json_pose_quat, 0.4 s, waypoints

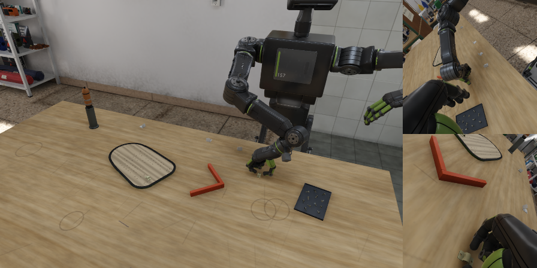R 476 -31 5, -1 0 -100, 1 -100 0, 12, tips 17 28 106, 18 66 108, 6 44 74, -10 40 66, -21 39 60. L 402 334 281, 0 0 -100, -1 100 0, 96, tips 15 12 123, 21 -106 124, 4 -106 125, -13 -107 122, -28 -104 102. Base. Camera 1340 74 728, -78 -32 -54, -38 93 0
{"right": {"position": [0.476, -0.031, 0.005], "rotation": [0.002, 1.000, 0.006, -0.003], "gripper": 0.012, "thumb": [0.017, 0.028, 0.106], "index": [0.018, 0.066, 0.108], "middle": [0.006, 0.044, 0.074], "ring": [-0.010, 0.040, 0.066], "little": [-0.021, 0.039, 0.060]}, "left": {"position": [0.402, 0.334, 0.281], "rotation": [0.002, 0.003, -1.000, 0.001], "gripper": 0.096, "thumb": [0.015, 0.012, 0.123], "index": [0.021, -0.106, 0.124], "middle": [0.004, -0.106, 0.125], "ring": [-0.013, -0.107, 0.122], "little": [-0.028, -0.104, 0.102]}, "base": [0.000, 0.000, 0.000]}

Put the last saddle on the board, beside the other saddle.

{"right": {"position": [0.475, -0.032, -0.002], "gripper": 0.011, "thumb": [0.017, 0.029, 0.106], "index": [0.018, 0.065, 0.108]}}
